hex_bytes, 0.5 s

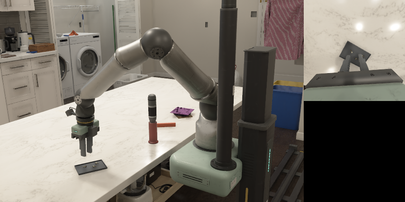R -274 535 1165, -6 100 4, 49 0 87, 25. Base. Camera 604, -1 28 96, 100 3 0

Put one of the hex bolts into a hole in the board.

7B779F91E87E8C233FD1B800800800
